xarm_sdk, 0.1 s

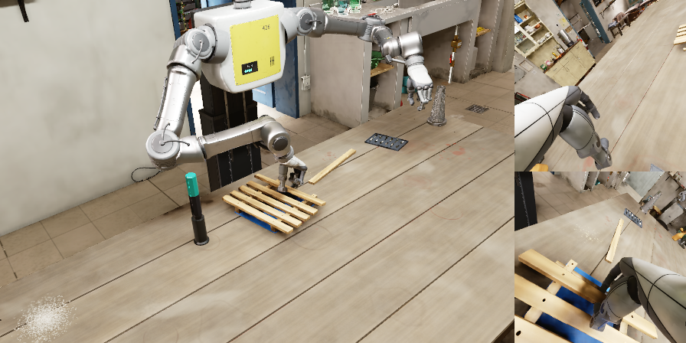R 442 -142 38, 4 -23 -97, -9 97 -23, 9, tips 17 33 122, 18 68 123, 7 48 67, -11 47 60. L 537 397 203, 1 0 -100, -90 43 -1, 25, tips 15 -22 122, 17 -79 124, 7 -47 80, -11 -44 71. Base. Camera 1455 -977 876, -71 50 -50, 61 79 -7
right.set_servo_cartesian([441.5, -142.2, 37.6, -166.4, 1.1, -174.5])
right.set_gripper_position(76)
right.move_thumb(16.8, 32.7, 121.8)
right.move_index(18.1, 67.8, 123.5)
right.move_middle(7.1, 48.5, 67.5)
right.move_ring(-10.7, 46.6, 60.4)
left.set_servo_cartesian([537.1, 396.5, 203.1, -179.6, 0.0, -115.2])
left.set_gripper_position(204)
left.move_thumb(14.9, -21.8, 122.4)
left.move_index(17.1, -79.1, 123.6)
left.move_middle(7.1, -46.7, 80.3)
left.move_ring(-11.0, -43.6, 70.9)
base.move(0.0, 0.0, 0.0)

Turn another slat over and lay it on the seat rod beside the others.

right.set_servo_cartesian([441.6, -141.3, 33.9, -166.8, 1.6, -174.6])
right.set_gripper_position(0)
right.move_thumb(15.8, 45.7, 117.8)
right.move_index(20.2, 55.0, 118.2)
right.move_middle(7.1, 48.5, 67.4)
right.move_ring(-10.7, 46.7, 60.4)
left.set_servo_cartesian([537.0, 396.5, 203.2, -179.6, 0.0, -115.2])
left.set_gripper_position(206)
left.move_thumb(14.6, -21.3, 122.6)
left.move_middle(7.1, -46.8, 80.4)
left.move_ring(-11.0, -43.9, 70.6)
base.move(0.0, 0.3, 0.0)
